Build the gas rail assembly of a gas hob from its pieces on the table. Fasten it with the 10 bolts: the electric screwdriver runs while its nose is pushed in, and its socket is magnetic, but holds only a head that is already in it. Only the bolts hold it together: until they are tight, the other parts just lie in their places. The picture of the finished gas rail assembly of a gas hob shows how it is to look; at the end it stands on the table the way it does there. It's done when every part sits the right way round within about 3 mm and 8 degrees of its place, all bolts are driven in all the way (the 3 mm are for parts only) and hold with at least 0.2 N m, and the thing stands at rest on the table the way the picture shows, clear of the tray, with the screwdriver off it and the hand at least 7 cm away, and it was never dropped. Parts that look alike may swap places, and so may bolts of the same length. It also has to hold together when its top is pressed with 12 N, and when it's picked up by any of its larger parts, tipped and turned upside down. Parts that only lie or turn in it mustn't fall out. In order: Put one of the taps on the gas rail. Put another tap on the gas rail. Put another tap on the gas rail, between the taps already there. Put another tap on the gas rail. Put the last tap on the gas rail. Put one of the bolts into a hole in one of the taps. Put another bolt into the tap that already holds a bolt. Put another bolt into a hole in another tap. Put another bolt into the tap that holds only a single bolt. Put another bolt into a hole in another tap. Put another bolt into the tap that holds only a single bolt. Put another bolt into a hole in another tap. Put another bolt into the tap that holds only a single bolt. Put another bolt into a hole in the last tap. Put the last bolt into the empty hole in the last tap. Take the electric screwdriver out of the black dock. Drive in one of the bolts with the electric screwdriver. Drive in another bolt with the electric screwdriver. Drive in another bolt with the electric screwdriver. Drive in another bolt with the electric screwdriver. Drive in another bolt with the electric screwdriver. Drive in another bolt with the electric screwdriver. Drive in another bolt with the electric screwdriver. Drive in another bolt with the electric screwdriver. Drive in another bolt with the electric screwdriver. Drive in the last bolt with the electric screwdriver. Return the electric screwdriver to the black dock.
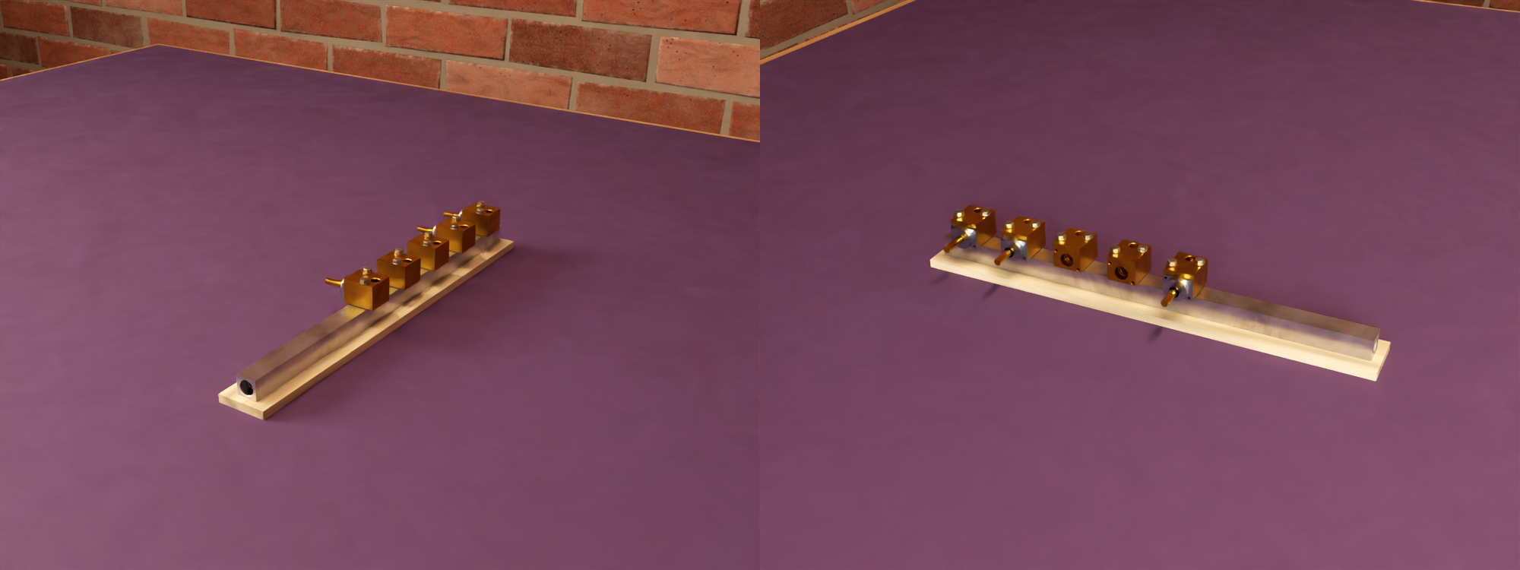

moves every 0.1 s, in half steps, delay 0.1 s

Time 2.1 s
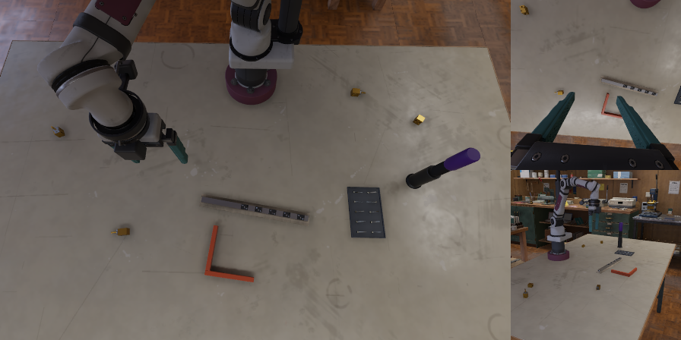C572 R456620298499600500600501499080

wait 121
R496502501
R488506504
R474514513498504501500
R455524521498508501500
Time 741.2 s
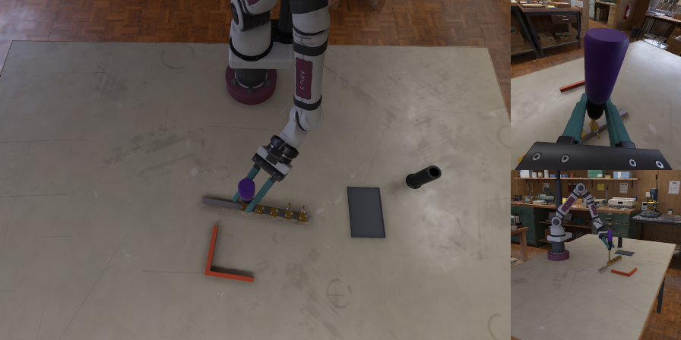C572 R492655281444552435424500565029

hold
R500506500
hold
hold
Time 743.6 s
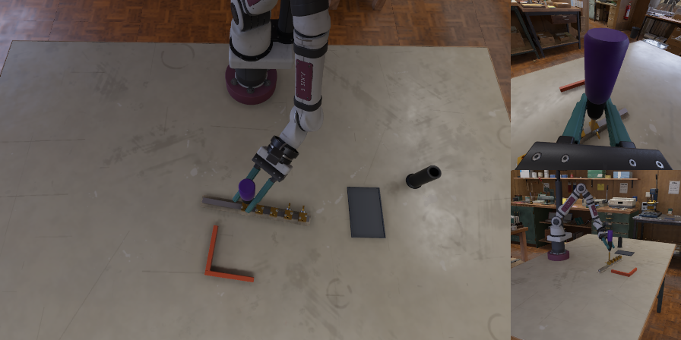C572 R492656281444551435424500565029

R498506501
hold
hold
hold
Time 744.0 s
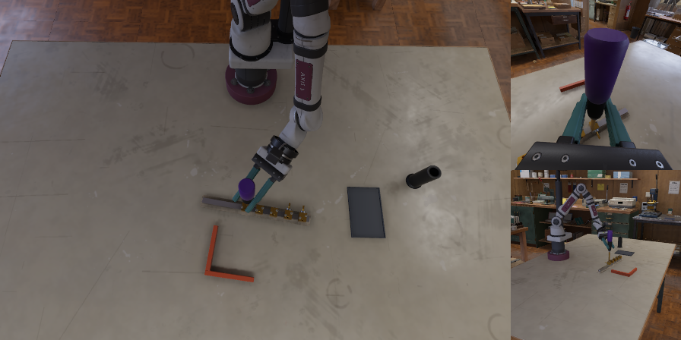C572 R492656282444551435424500565029

hold
R499506498
hold
hold
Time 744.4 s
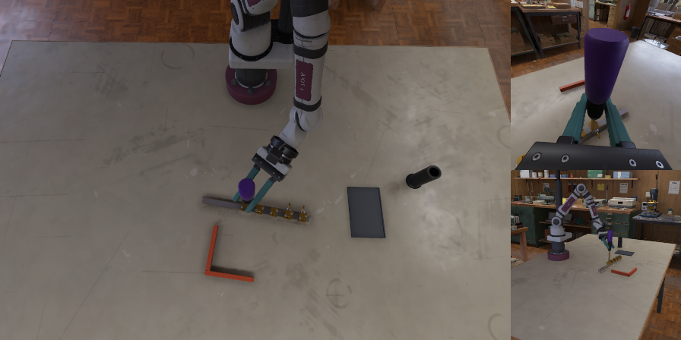C572 R492656281444551435424500565029

hold
hold
hold
hold
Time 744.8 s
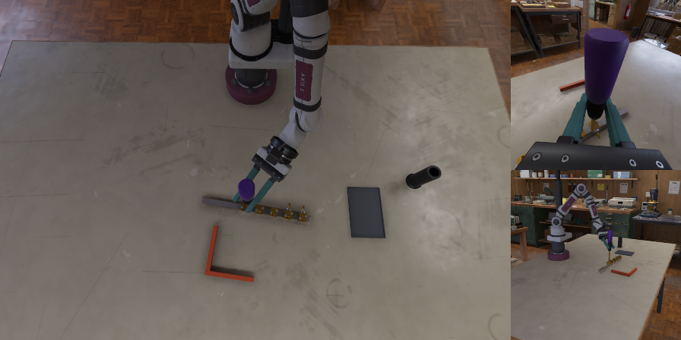C572 R492656281445552435424500565029

hold
hold
hold
hold
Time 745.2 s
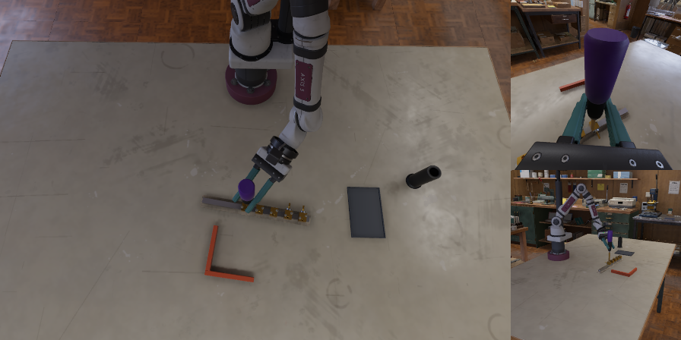C572 R492656281445552435424500565029

hold
hold
hold
hold
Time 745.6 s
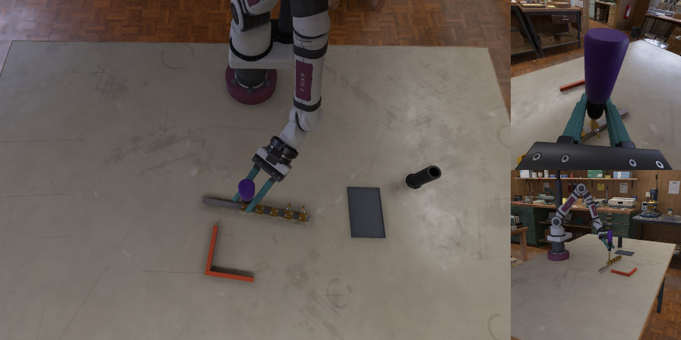C572 R492656281445552435424500565029

hold
hold
hold
hold
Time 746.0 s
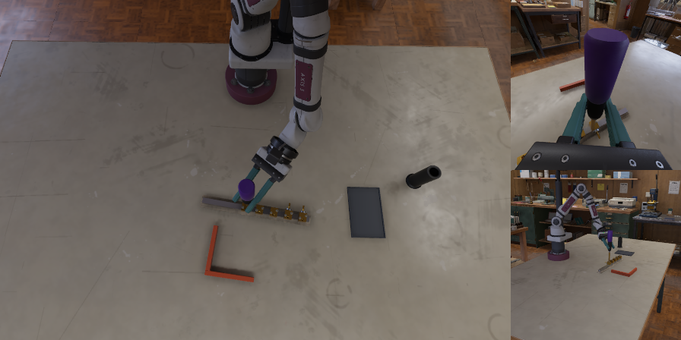C572 R492656281445552435424500565029

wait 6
R496498501499500496500
R491494502497500490500
R480500504496500480500
R471504505495500471500
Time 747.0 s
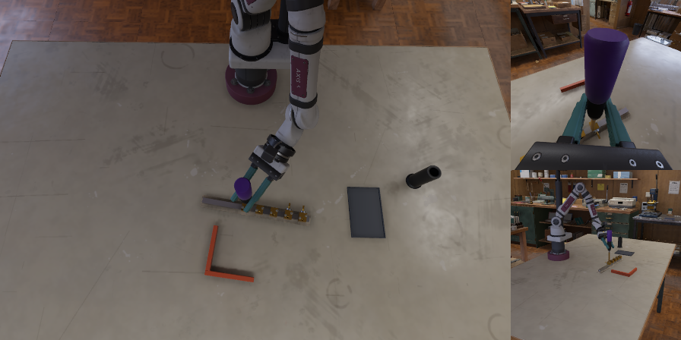C572 R490656282448554434424505564029

R467506506495502468500
R467508506495502471500
R468508505494502474500
R473506504496504480500
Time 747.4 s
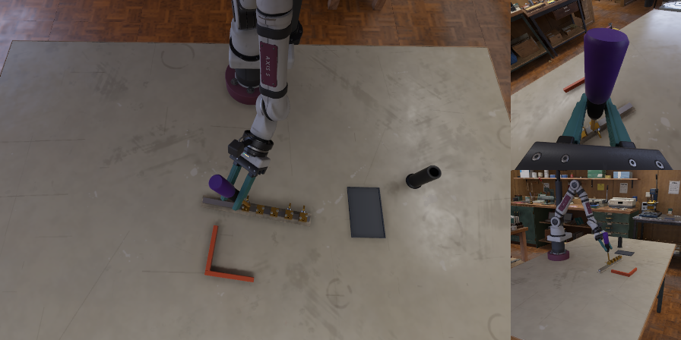C572 R484658283464562431428528563029

R483502504500504490500
R494498502
R501490502500500503500
R506484498499498508500
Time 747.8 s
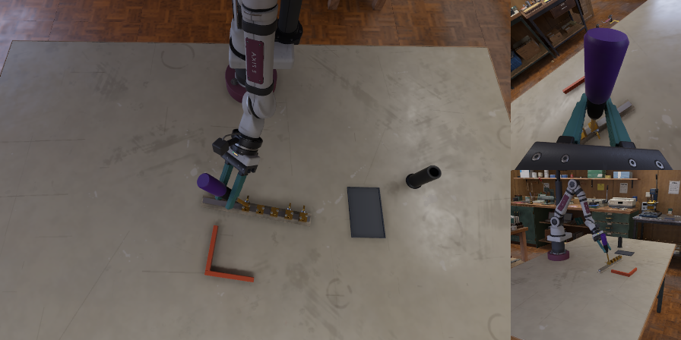C572 R481658283467564431431533564029

R515476493499496524500
R522470490500498541500
R525476483508500548500
R521488481511502542500
